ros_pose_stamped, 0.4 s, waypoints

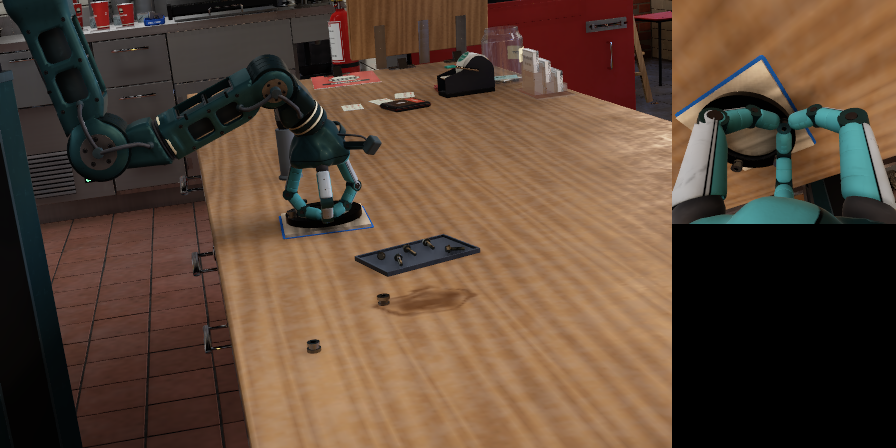R 404 205 776, 0 0 -100, -56 -83 0, 13, tips 0 -15 136, 13 7 136, -13 8 136. Base. Camera 995 -1219 1194, -36 89 -27, 93 35 -11
pose: {position: {x: 0.4038, y: 0.2047, z: 0.7764}, orientation: {x: -0.956, y: 0.292, z: -0.001, w: 0.001}}
gripper: {position: 0.0131}
thumb: {thumb_x: 0.0000, thumb_y: -0.0147, thumb_z: 0.1358}
index: {index_x: 0.0128, index_y: 0.0074, index_z: 0.1361}
middle: {middle_x: -0.0130, middle_y: 0.0075, middle_z: 0.1358}
base: {forward: 0.0000, left: 0.0000, turn_left: 0.000}

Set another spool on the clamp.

pose: {position: {x: 0.4038, y: 0.2045, z: 0.7760}, orientation: {x: -0.956, y: 0.292, z: -0.002, w: 0.000}}
gripper: {position: 0.0196}
thumb: {thumb_x: 0.0000, thumb_y: -0.0186, thumb_z: 0.1356}
index: {index_x: 0.0158, index_y: 0.0092, index_z: 0.1361}
middle: {middle_x: -0.0163, middle_y: 0.0094, middle_z: 0.1355}
